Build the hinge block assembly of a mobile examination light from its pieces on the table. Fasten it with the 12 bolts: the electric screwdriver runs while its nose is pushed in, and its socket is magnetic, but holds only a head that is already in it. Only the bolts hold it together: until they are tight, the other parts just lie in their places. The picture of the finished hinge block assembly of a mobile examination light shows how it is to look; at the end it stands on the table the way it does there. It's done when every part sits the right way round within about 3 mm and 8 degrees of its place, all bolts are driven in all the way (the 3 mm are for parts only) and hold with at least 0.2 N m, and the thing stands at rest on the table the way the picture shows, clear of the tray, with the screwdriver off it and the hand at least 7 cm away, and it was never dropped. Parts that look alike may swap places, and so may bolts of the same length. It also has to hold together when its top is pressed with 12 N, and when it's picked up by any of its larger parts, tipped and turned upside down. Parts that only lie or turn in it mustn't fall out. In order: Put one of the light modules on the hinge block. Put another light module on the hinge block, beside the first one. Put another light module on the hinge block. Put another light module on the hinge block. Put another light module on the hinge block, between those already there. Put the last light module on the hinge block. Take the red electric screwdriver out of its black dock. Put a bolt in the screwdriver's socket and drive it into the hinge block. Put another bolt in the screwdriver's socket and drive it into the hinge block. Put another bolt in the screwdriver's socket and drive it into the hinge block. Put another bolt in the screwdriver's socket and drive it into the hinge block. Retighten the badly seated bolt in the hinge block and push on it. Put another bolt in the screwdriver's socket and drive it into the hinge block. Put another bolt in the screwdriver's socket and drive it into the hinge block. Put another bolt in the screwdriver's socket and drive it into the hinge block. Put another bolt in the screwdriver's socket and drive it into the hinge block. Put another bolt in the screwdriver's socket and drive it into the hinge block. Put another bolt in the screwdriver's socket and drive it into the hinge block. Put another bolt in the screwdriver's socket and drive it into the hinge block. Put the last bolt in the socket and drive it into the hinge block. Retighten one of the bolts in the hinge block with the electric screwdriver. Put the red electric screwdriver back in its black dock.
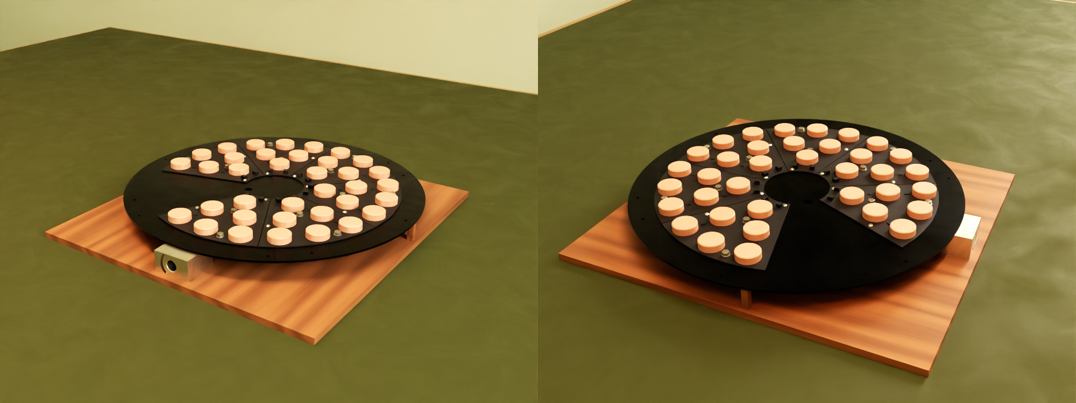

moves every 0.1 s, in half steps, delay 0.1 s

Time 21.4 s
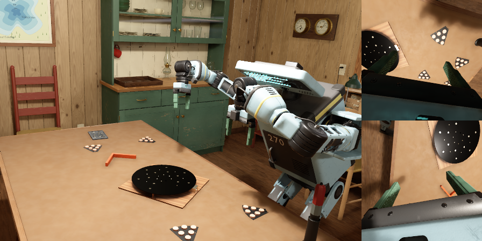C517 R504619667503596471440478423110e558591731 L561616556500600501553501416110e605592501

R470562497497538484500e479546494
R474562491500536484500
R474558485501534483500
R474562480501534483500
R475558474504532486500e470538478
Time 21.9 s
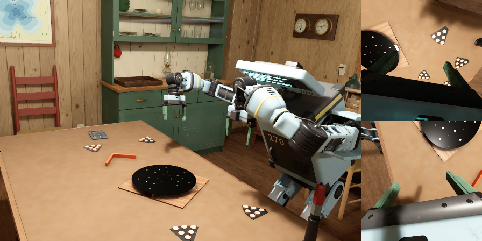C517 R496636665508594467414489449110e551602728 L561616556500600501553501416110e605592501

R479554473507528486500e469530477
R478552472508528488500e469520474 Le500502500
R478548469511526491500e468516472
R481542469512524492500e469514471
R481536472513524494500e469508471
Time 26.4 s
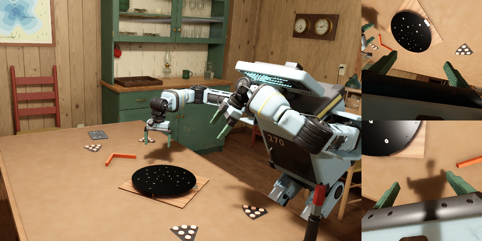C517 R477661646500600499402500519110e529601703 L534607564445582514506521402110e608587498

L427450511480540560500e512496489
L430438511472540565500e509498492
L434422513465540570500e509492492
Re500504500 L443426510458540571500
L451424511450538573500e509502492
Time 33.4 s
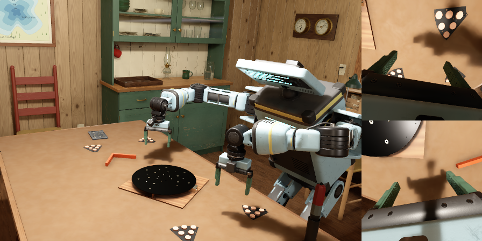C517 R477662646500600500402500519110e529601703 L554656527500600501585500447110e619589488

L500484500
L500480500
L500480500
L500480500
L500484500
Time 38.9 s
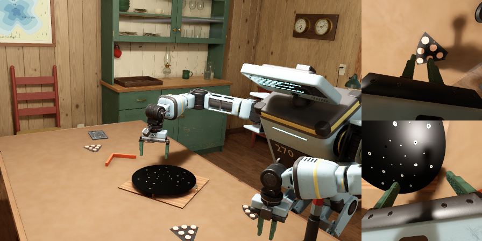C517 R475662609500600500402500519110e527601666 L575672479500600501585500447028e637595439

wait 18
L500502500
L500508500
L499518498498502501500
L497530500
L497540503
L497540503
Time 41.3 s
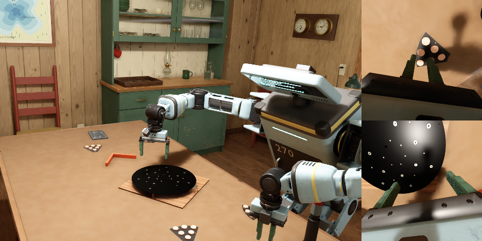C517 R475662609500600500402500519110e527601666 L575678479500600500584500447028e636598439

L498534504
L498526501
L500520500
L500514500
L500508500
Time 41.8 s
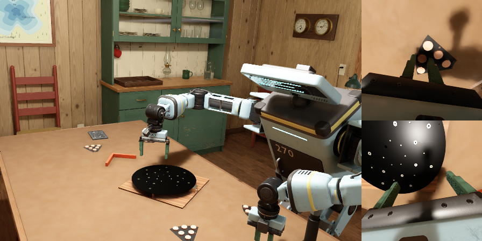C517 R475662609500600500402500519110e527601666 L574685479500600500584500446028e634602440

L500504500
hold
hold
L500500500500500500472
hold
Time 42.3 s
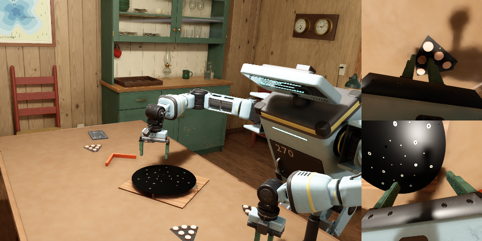C517 R475662609500600500402500519110e527601666 L574686479500600500585500447021e634602440

hold
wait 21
R500502500500500500477
R500510500 L500498500
R500522500500500500460 L500492500
R500532500500500500460 L500482500
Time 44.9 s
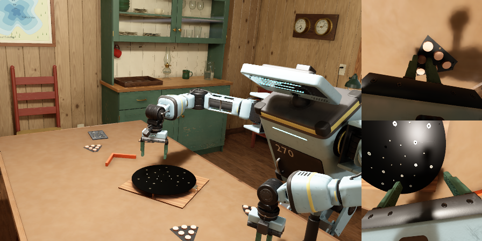C517 R475664609500600500402500519084e527602666 L574685479500600500584500447020e634602440

R501534502500500500460 L500470500
R501532502500500500465 L497458497499494498500
R501526502 L493450495499486498500
R500516500 L486454491500472500500
L481462485500458500500
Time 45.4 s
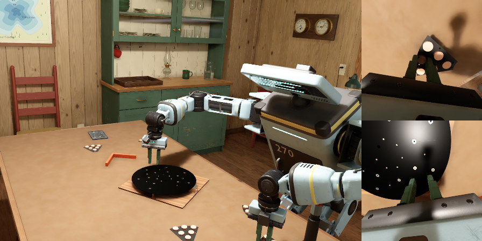C517 R475672609500600500402500519028e526605665 L573675478500600499588500453020e635597439

L476476479500444500500
L472488477500436500500
L468492475500432500500e485492508
Re500498500 L468492475500432500500
L468494475498432501500e484494506
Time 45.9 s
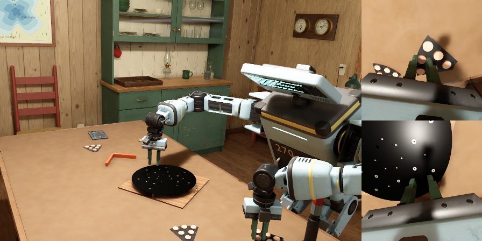C517 R475671609500600500402500519028e526604665 L565669472500600500600500509020e632596441

Re500506503 L470496475498432501500
L468484475500432503500
L468490475501430502500
L470498475500432500500
L469494477500434500500
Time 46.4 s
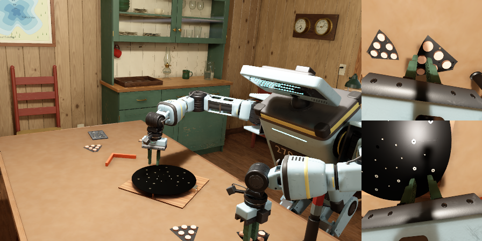C517 R475672609500600500402500519028e526604665 L557668465500600500573500568020e628595443

L472492480500440500500
L477494483498450501500
L483494486498464501500
L489496491500478500500
L496498495500490500500
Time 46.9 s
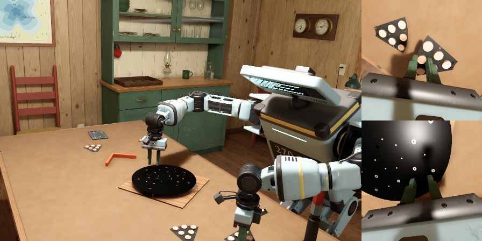C517 R475672609500600500402500519028e526604665 L550666461500600500534500594020e624595445

hold
L500500500
hold
hold
B500498499
B501494496
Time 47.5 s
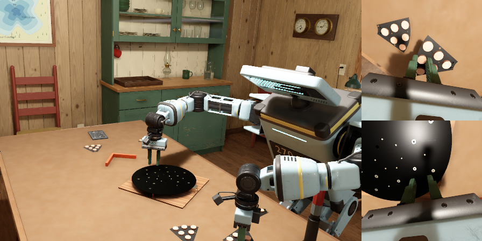C517 R475672609500600500402500519028e526604666 L550666460500600500532500595020e624595446

B501488492
B502482489
B502476486
B502472482
B503469480
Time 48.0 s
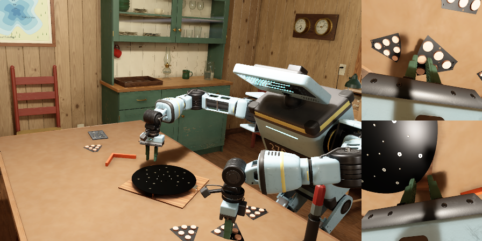C517 R470672626500600500403500523028e524604680 L538666474500600500536500593020e611595455

B503467479
B503466479
B503466479
B503467479
B502470481
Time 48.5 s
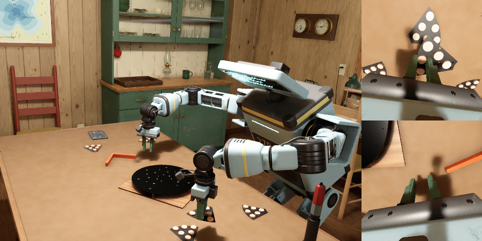C517 R463672656500600500405500531028e522604705 L519666498500600500544500590020e590595474

B502474483
B502479487
B502485490
B501491494
hold
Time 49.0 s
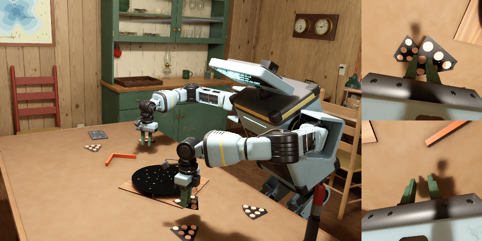C517 R460672673500600499407500536028e521604719 L509666513500600499548500588020e579595485

B501496498
B503491494
B505484489
B506477485
B507472483
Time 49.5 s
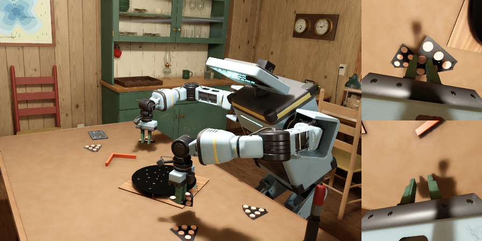C517 R458672683500600500408500538028e520604727 L502666522500600500551500586020e571595492

B508469481
B509468479
B509466478
B509466478
B508467479
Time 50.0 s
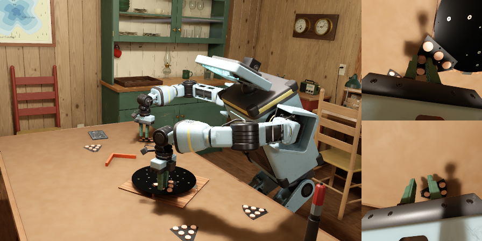C517 R454672711500600500411500546028e519604751 L484666547500600500557500582020e550595512

B507470480
B507474483
B506479486
B504485490
B503491494
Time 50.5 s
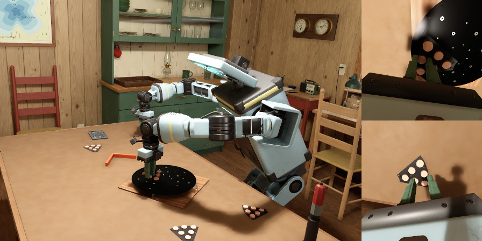C517 R452672733500600499414500551028e519604768 L472666567500600499562500578020e536595528

hold
hold
hold
hold
hold
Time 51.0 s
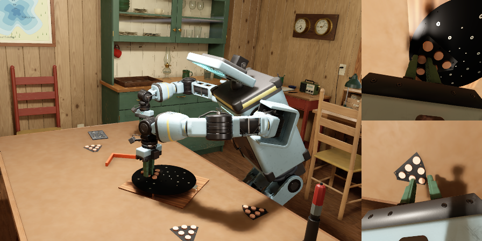C517 R452672734500600500414500551028e519604769 L471666568500600500562500578020e535595529

hold
hold
hold
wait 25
R500504500
R500510500
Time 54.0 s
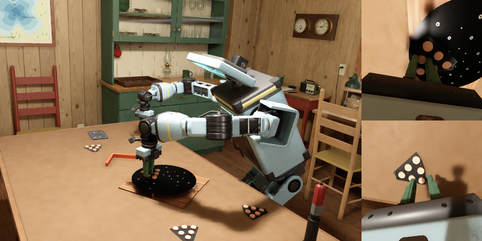C517 R452672734500600500414500551028e519604769 L471666568500600500562500578020e535595529

R500522497
R499538496
R499544496
R500540497
R502530499
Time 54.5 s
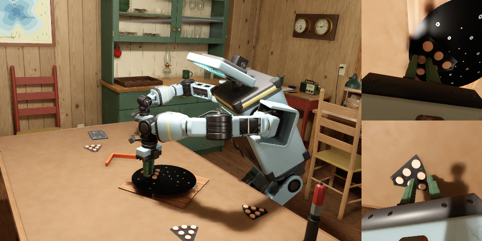C517 R451682733500600500414500551028e518607768 L471666568500600500562500578020e535595529

R502522499
R500516500
R500512500
hold
R500502500
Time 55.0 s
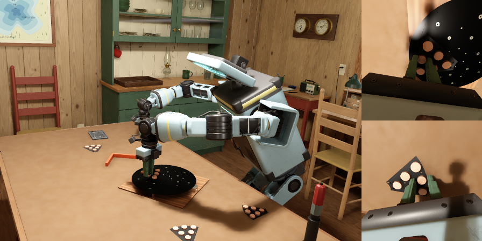C517 R452686733500600500414500551028e517609767 L471666568500600500562500578020e535595529

R500500500500500500472
hold
hold
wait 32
R500498500 L500504500
R500496500 L500512500
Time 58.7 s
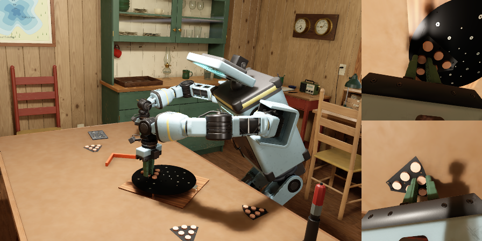C517 R452686733500600500414500551020e517609767 L471666568500600500562500578020e535595529

R500486500 L502520499
R499474498 L502528499
R501460492 L500530497
R500450482500502500500 L499530498
R500452463 L500524500
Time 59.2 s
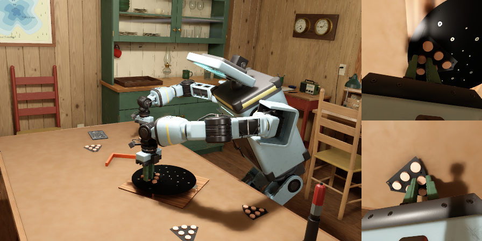C517 R452679732500600500414500552020e518606768 L471672568500600500562500578020e535599529

R501460441500504500500e481480482 L501516502
R501472422 L500508500500498500500
R500486409500504500500
R501494404500506500500
R501492401500506500500
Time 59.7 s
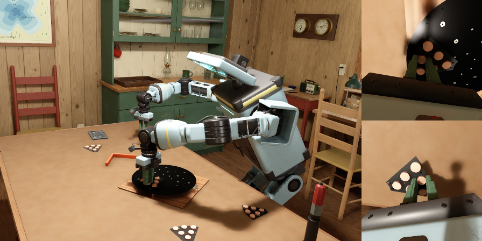C517 R452671712500600500416500555020e510604759 L471676568500600499562500579020e534600530

R501492401500506500500e457492445
R500492399500506500500
R501490401500506500500
R500490399498506501500
R503494400497506500500
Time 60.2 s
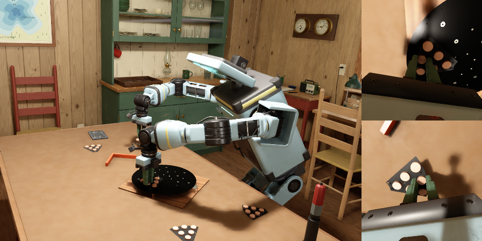C517 R452668685500600500420500560020e498602743 L471675568500600500562500579020e534600529

R503492400499506498500e470492426
R500492409500506500500
R500494421
R501498443498502501500
R500498463498502501500
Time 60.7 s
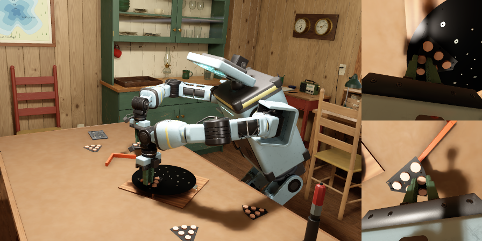C517 R452667660500600500423500563020e492602725 L471676568500600500562500579020e534600529

R500498482
hold
R500500500
hold
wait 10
L500504497
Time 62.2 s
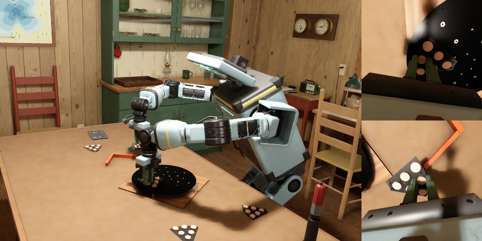C517 R452666657499600499423500564020e491602723 L471676568500600500562500579020e534600529

L500508497
L500510497
L500510497
L499508498
L499508498
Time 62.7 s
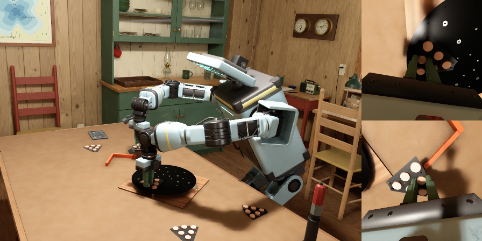C517 R452666657499600499423500564020e491602723 L471678567500600500562500579020e534601529

L500506500
L500504500
L500504500500500500500
L500504500500500500514
L500504500500500500508
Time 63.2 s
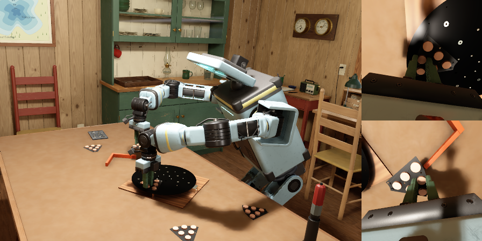C517 R452666657499600499423500564020e491602723 L471679567500600500562500579021e534602529

hold
hold
hold
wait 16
L500496500
L502492499
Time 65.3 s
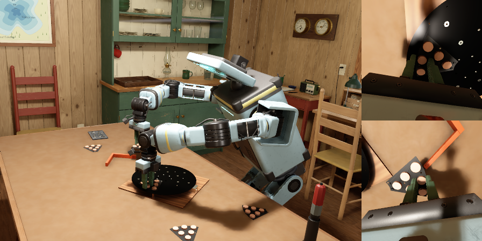C517 R452666657499600499423500564020e491602723 L471679567500600500562500579028e534602529

L502484496500498500500
L506478489500496500500
L516474476500490500500
L525476459500484500500
L538482440500476500500
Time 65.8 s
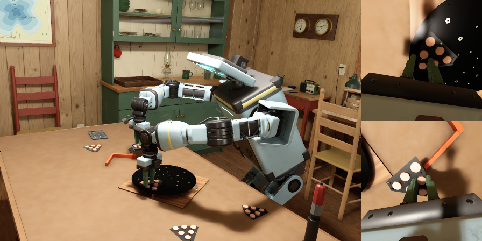C517 R452666657499600499423500564020e491602723 L474674563500600500557500582028e539599524

L549492425500470500500
L554498419500468500500e564492449
Re500496497 L555498417502466499500
L552500417502466499500e568498456
Re497508500 L555506414499466498500
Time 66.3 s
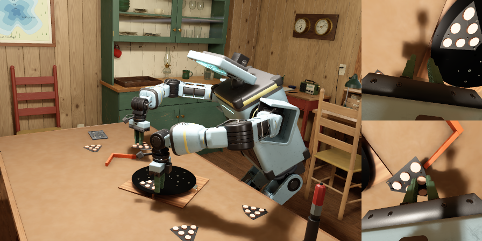C517 R452667657500600499423500564020e492601722 L487672542500600501530499595028e557598510

L551496416498466501500e570500465
Re497506500 L558504415500466497500
L550494414500466500500e568498475
Re497508500 L555504417500468497500
L543496428500472500500e555500484
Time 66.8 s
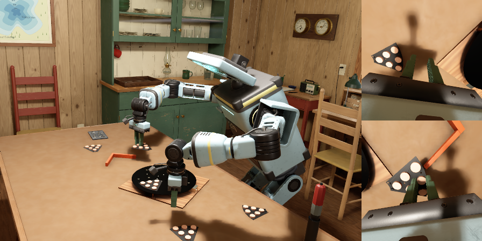C517 R452666656499600499423500564020e491600723 L502671518500600500498500600028e577600501

L544506441500476497500
L524496461498482501500
L519504476499490498500
L508500488
L502500496500498500500
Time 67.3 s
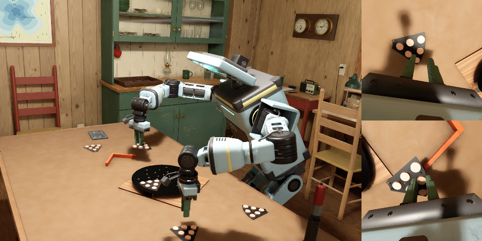C517 R452666657499600499423500564020e491601723 L510672506500600500481500598028e585600500

hold
hold
hold
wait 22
L500506500
L500514500
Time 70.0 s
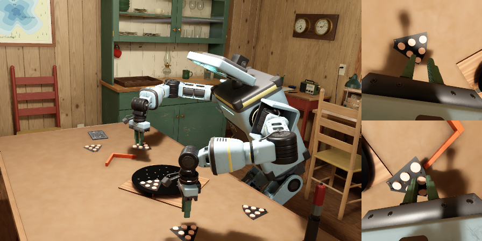C517 R452666657499600499423500564020e491601723 L510672506500600500481500598028e585601500

L500526500500502500500
L500538500
L499542498499502498500
L497538500
L500530500
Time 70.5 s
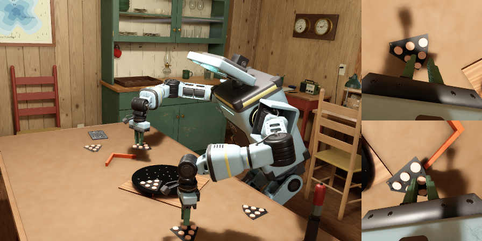C517 R452666657499600499423500564020e491601723 L509682506501600500482500598028e582603500

L500522500
L500514500
L500510500
L500506500
hold
